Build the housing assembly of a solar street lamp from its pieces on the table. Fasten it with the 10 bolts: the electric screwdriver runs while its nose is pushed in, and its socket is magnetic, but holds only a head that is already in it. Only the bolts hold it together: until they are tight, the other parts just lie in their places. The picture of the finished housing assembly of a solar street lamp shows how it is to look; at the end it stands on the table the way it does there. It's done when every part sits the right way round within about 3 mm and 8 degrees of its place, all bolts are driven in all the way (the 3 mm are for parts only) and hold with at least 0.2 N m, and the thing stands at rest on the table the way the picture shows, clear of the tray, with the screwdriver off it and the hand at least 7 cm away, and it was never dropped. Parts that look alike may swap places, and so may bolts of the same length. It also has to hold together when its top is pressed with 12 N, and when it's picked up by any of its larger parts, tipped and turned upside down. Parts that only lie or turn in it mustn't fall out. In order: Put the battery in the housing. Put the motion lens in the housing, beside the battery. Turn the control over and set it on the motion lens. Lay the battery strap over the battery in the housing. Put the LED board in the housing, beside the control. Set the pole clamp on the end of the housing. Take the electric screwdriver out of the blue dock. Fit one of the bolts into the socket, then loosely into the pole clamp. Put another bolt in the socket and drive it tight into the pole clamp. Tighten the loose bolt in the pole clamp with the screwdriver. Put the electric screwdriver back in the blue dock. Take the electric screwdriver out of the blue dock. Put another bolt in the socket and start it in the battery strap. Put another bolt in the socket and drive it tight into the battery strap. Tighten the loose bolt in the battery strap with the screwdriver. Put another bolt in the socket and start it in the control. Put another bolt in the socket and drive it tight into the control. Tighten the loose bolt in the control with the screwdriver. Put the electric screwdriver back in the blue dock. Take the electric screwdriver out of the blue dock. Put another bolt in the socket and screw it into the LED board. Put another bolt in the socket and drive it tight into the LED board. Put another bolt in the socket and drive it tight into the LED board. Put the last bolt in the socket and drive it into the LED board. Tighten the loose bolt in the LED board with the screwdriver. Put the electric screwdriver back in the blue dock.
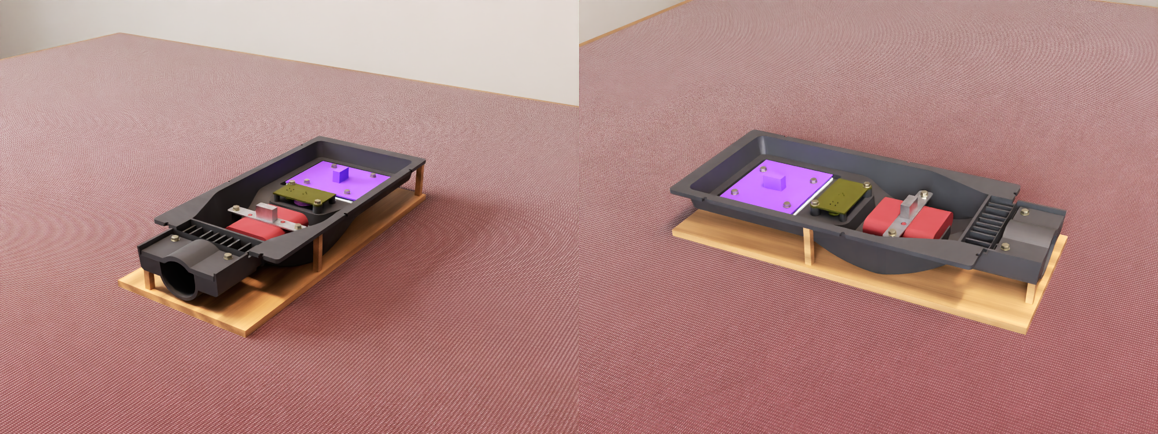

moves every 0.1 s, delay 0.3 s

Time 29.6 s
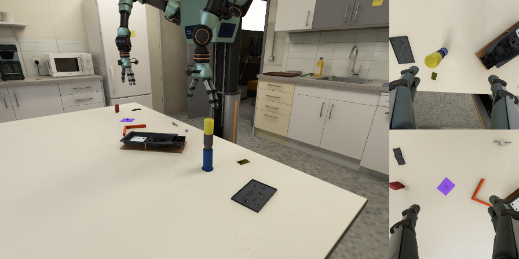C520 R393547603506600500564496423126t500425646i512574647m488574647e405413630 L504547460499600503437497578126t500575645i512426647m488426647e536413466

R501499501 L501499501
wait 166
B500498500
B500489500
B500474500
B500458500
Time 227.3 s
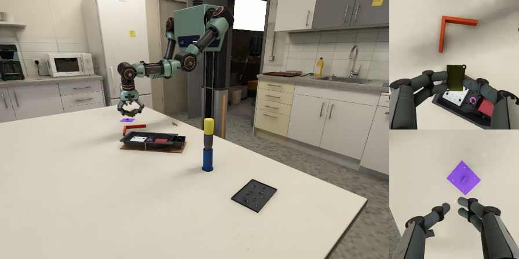C520 R384587621500600494423496436014t500484646i512515647m488515647e445535671 L418579524495597526596499526025t500523630i512482631m488481630e487512552

L517507488495508500500
L516507489495508500500
L515506489495508500500
L517508490495508499500
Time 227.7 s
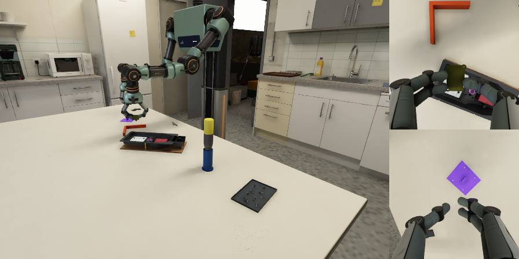C520 R384587621500600494423496436014t500484646i512515647m488515647e445535671 L425583519497598519599500516025t500523630i512482631m488481630e491516552

L517507489495508499500
L516508490495507499500
L515507489495507500500
L516507490496508499500
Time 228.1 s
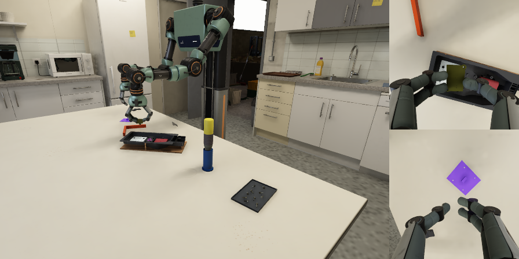C520 R384587621500600494423496436014t500484646i512515647m488515647e445535671 L431586513499599513600501504025t500523630i512482631m488481630e495519552

L516507490496508499500
L516507490495508499500
L515510491496507499500
L512512492497506499500
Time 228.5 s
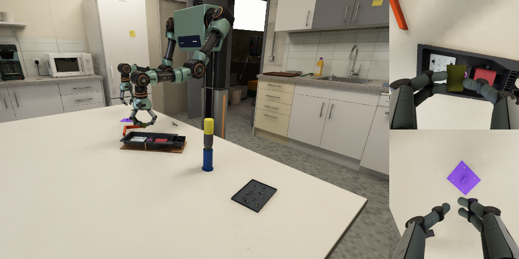C520 R384587621500600494423496436014t500484646i512515647m488515647e445535671 L437590508501600506600500494025t500523630i512482631m488481630e499522552

L508515495498504499500
L504516498
L502514499
L501510499
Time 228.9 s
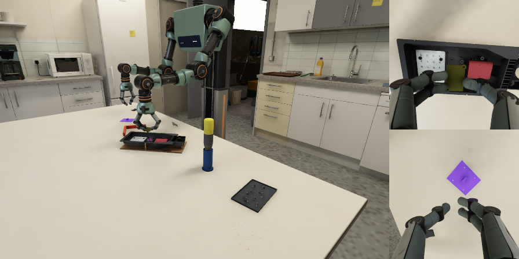C520 R384587621500600494423496436014t500484646i512515647m488515647e445535671 L443595504502600501599498484025t500523630i512482631m488481630e503524552

hold
hold
L501499501
hold
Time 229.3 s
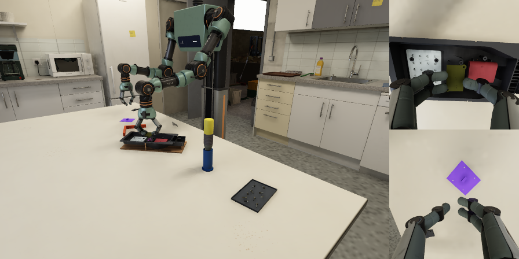C520 R384587621500600494423496436014t500484646i512515647m488515647e445535671 L443601503503600501599498484025t500523630i512482631m488481630e502523551

L501499501
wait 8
L501501501499500500500
L500503501498500500500
L500505501498501500500
L500505501498501500500
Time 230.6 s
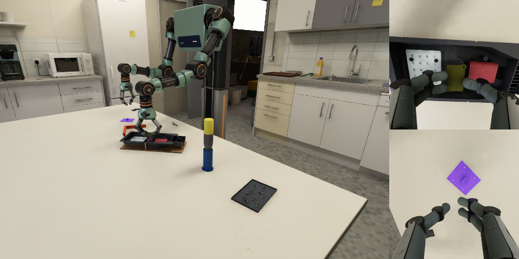C520 R384587621500600494423496436014t500484646i512515647m488515647e445535671 L443601503502600500599498484025t500523630i512482631m488481630e502523551

L501504501
L502505501
L502505500499500500500
L501505500
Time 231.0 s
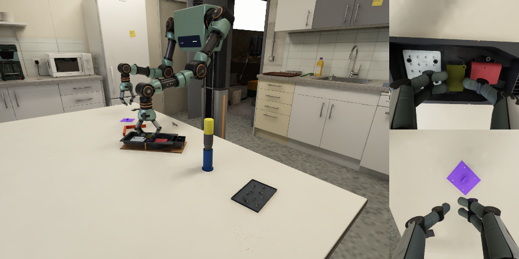C520 R384587621500600494423496436014t500484646i512515647m488515647e445535671 L443603504503600498599497483025t500523630i512482631m488481630e502523552

L501505501
L500505501
L501503501
L502499501m500502500
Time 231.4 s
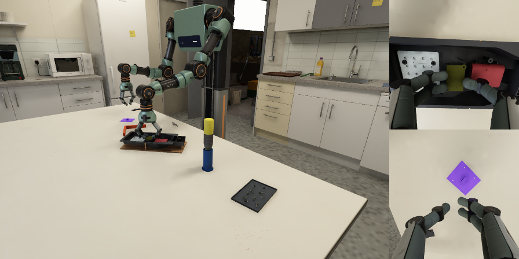C520 R384587621500600494423496436014t500484646i512515647m488515647e445535671 L443605504503600497599497483025t500523630i512482631m488481630e502523552

L502497501
hold
hold
hold
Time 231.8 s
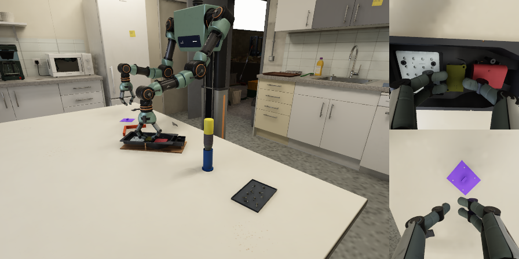C520 R384587621500600494423496436014t500484646i512515647m488515647e445535671 L443606503503600497599497483024t500523630i512481631m488481630e501523552

hold
hold
hold
hold
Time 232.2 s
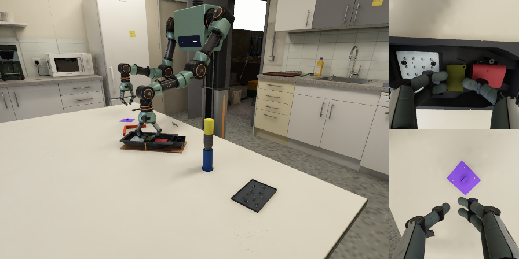C520 R384587621500600494423496436014t500484646i512515647m488515647e445535671 L443606504503600497598497483024t500523630i512481631m488482631e501523552

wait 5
Lm500502499
hold
L500499500
hold
L500501500
L501502501
L501501501
hold
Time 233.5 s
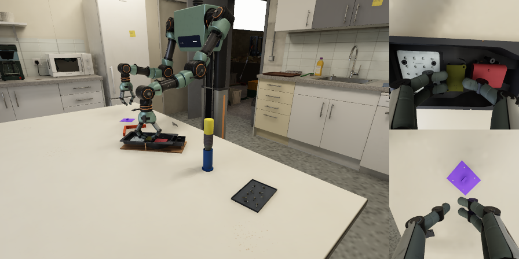C520 R384587621500600494423496436014t500484646i512515647m488515647e445535671 L443606503503600497599497483024t500523630i512481631m488482631e501522552

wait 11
Lt500499500m500501500
Lt500501500i500499500m500499500
Lt500502500i500498500m500498500
Lt500504500i500496500m500496500
Li500496500m500496500
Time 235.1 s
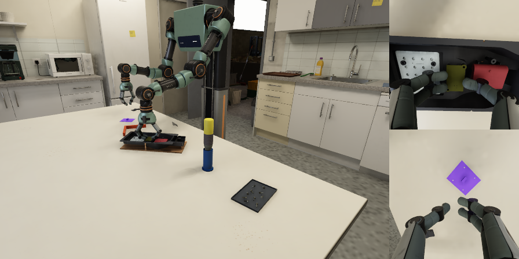C520 R384587621500600494423496436014t500484646i512515647m488515647e445535671 L443607503503600497599497483024t500523630i512482630m488482630e501522551

Lt500501500i500496500m500496500
hold
Lt500499500
L501496500
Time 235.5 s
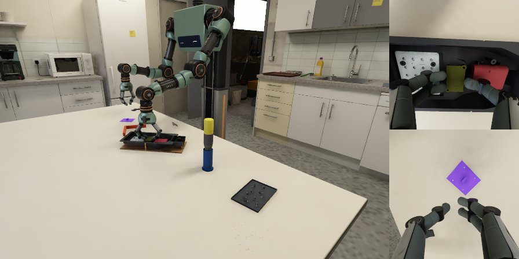C520 R384587621500600494423496436014t500484646i512515647m488515647e445535671 L443607504503600497599497483030t500526630i512478630m488479630e501522552

L501491500
L501486500
L501482500
L501478500
L501475500
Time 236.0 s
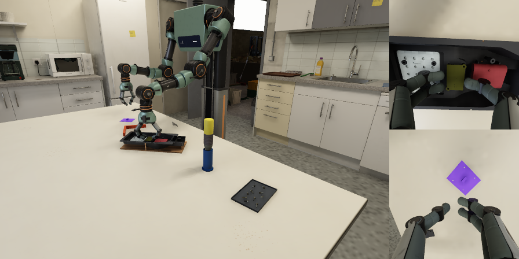C520 R384587621500600494423496436014t500484646i512515647m488515647e445535671 L443605503503600497599497483032t500526630i512476631m488476631e501523552

L501478501
L501483501
L501490501
hold
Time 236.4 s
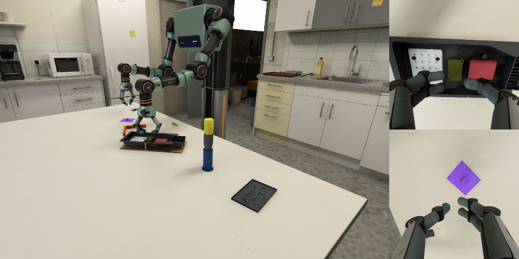C520 R384587621500600494423496436014t500484646i512515647m488515647e445535671 L443597503502600497598497483032t500526630i512476631m488476631e503524553

hold
hold
hold
hold
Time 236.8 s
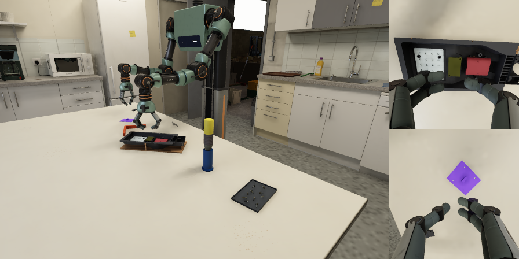C520 R384587621500600494423496436014t500484646i512515647m488515647e445535671 L443593503503600497598497483032t500526630i512476631m488476631e503525554

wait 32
L501491501499500501500
L501481501498500502500
L501469501497500504500
L502461500496500505500
L502455500495500506500
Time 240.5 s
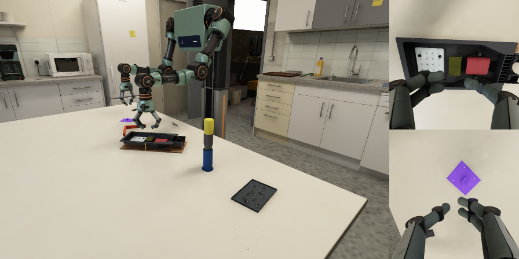C520 R384587621500600494423496436014t500484646i512515647m488515647e445535671 L443592503502600497598497483032t500526630i512476631m488476631e504525554

L502452501495500506500
L502450502495500506500
L502451502495500506500
L501455501496500506500
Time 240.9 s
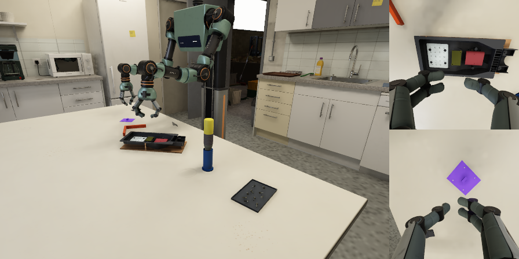C520 R384587621500600494423496436014t500484646i512515647m488515647e445535671 L443575503494599490598504483032t500526630i512476631m488476631e507528557

L500460500496500505500
L501472500497500503500
L501480501498500502500
L501489501499500501500
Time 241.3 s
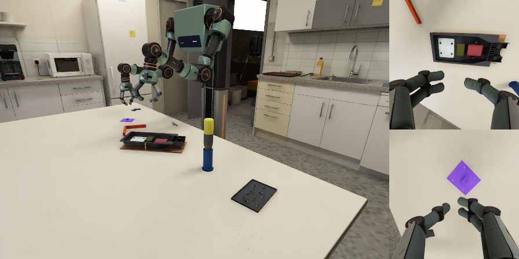C520 R384587621500600494423496436014t500484646i512515647m488515647e445535671 L443556503485598484598512482032t500526630i512476631m488476631e508528558

hold
hold
hold
hold
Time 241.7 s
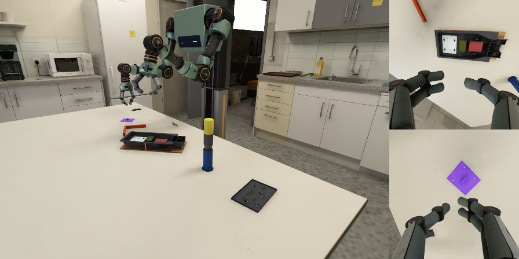C520 R384587621500600494423496436014t500484646i512515647m488515647e445535671 L442549503483597481597514482032t500526630i512476631m488476631e507528558

hold
B500502500
B499509500
B499520500
B498533500
B497544500
B496553500
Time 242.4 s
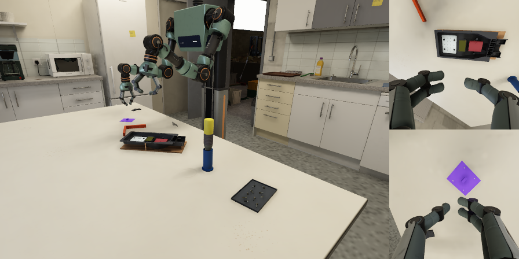C520 R385587620500600494423496436014t500484646i512515647m488515647e446535670 L443549502483597481597513482032t500526630i512476631m488476631e508528557

B496561500
B496566500
B495568500
B495568500
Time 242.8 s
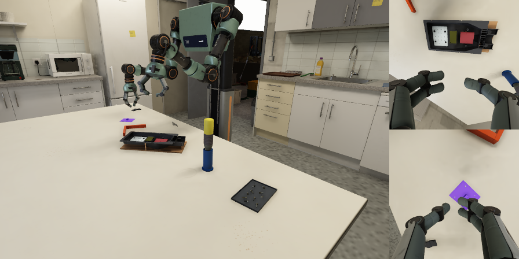C520 R396587608500600494423496436014t500484646i512515647m488515647e457535658 L454549489483597481597513482032t500526630i512476631m488476631e519528544

B496567500
B496563500
B496557500
B497549500
